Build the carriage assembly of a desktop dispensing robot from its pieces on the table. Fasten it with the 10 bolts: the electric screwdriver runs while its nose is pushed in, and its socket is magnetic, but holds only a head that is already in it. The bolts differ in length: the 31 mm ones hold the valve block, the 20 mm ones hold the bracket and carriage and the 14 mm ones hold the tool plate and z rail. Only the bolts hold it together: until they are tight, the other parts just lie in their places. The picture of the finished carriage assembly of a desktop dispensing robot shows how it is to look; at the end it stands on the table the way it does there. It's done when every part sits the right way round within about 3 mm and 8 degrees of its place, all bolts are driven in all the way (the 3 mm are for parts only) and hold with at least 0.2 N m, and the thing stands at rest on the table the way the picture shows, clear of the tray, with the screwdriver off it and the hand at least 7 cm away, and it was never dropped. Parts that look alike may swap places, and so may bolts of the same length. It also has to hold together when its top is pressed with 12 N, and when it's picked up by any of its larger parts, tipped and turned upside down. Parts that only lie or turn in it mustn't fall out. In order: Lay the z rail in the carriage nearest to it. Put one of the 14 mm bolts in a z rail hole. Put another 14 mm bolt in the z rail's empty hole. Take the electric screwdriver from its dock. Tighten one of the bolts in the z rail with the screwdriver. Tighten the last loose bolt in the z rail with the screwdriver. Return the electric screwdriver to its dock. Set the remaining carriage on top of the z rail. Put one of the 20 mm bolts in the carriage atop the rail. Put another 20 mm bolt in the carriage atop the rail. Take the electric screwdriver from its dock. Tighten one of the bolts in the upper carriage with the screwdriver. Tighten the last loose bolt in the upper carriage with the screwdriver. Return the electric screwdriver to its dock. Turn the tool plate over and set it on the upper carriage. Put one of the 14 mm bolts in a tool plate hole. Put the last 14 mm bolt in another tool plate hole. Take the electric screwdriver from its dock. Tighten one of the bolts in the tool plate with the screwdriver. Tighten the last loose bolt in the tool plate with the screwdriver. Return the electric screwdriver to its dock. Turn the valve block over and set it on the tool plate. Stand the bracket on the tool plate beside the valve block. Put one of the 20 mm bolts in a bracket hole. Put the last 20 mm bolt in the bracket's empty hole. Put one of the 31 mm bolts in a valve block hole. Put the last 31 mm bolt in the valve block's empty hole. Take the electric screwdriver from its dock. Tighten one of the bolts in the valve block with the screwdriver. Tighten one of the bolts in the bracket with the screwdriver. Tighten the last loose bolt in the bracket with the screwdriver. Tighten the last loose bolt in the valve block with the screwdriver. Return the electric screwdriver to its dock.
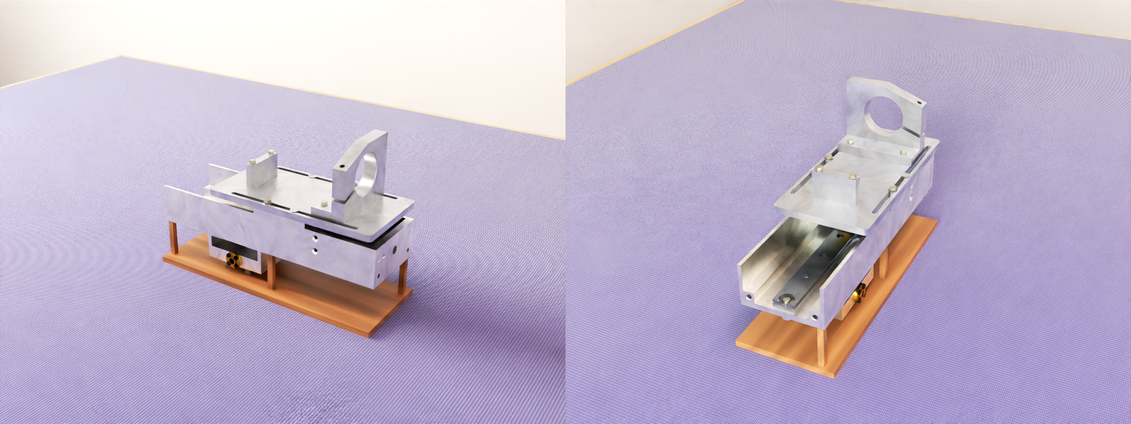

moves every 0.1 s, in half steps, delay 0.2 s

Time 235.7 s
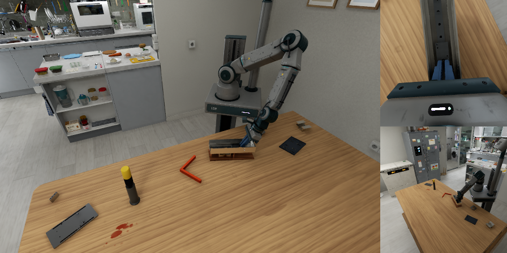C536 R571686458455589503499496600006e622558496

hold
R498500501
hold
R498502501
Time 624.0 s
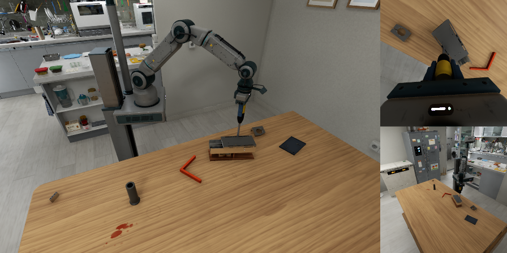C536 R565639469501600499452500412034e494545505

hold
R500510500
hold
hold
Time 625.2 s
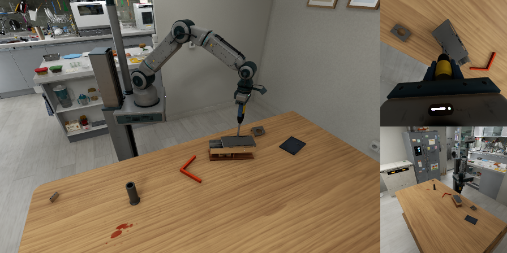C536 R565639469501600499453500412034e494545505

hold
hold
hold
hold
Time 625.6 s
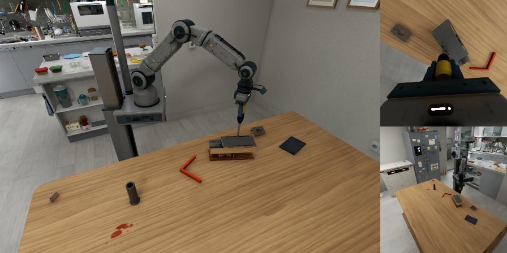C536 R565639469501600499452500412034e494545505

hold
Re506504507
hold
R500510500
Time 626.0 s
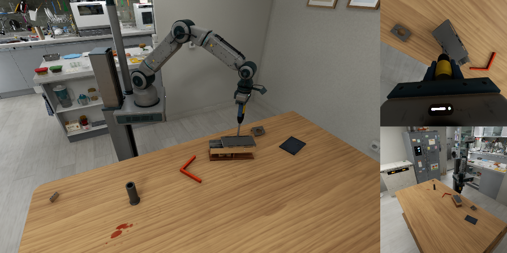C536 R565639469501600499452500412034e494545505

hold
hold
hold
hold
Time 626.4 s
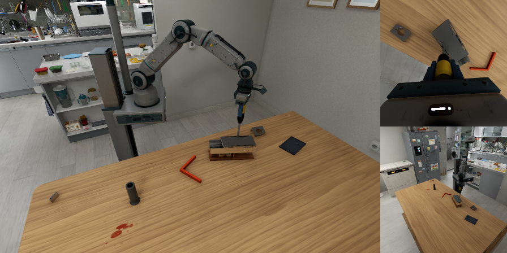C536 R565639469501600499452500412034e494545506

hold
R500504500
R500492500
R499472496
R496450486
R491432465
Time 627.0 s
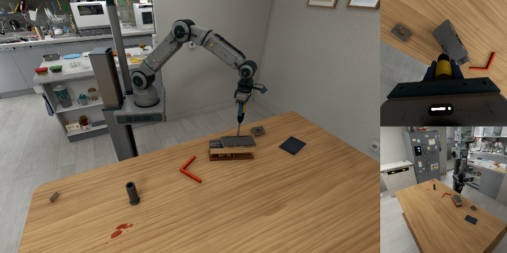C536 R565638469501600499452500412034e494544506

R479438437
R472460419
R472484419
R478504440
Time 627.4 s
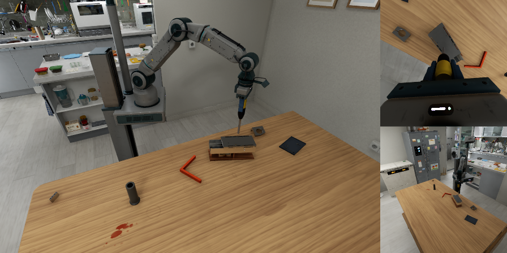C536 R563626460501600499452500412034e491542504

R489520468
R497520488
R499512498
hold
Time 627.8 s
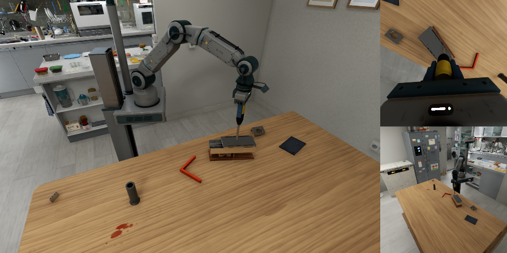C536 R559628449501600500452500412034e490544498

hold
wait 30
R500502500
R499514502
R499524502
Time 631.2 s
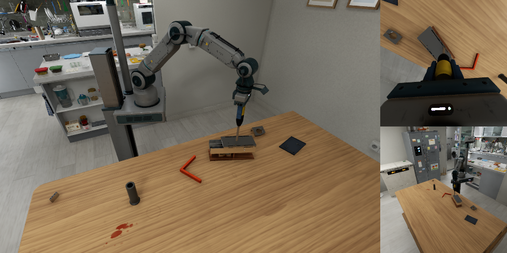C536 R559629449501600499452500412034e490545497

R499528502
R499526502
R498520501
R500510500
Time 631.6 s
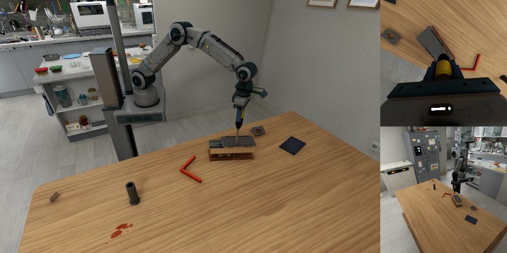C536 R559633449501600499452500412034e491546497

R500506500
R500510500
hold
hold
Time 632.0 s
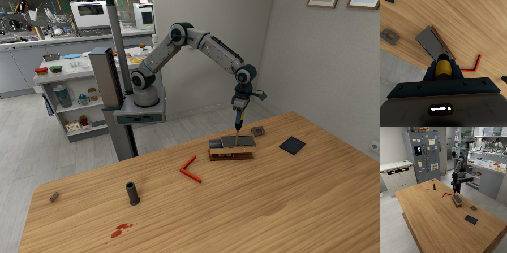C536 R559636449501600499452500412034e492546497

hold
R498508501
R497510503
hold
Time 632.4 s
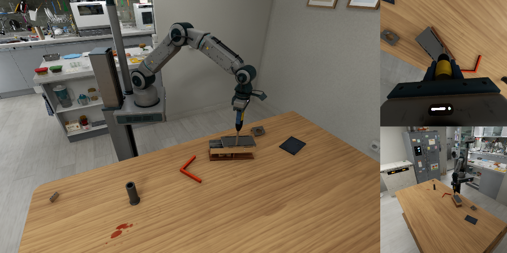C536 R559636449502600499452500412034e492546497

hold
R500506500
R500508500
R500510500
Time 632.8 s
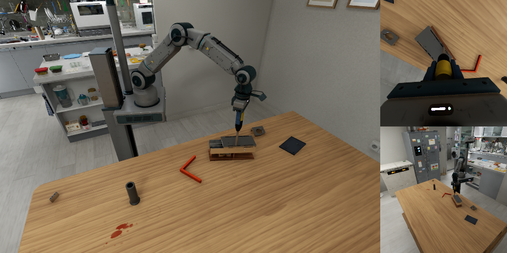C536 R559637449501600499452500412034e492546497

hold
hold
R499510502
hold
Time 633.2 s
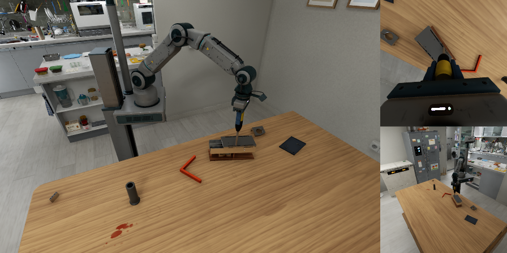C536 R559637449501600499452500412034e492547496

hold
R500510500
hold
hold
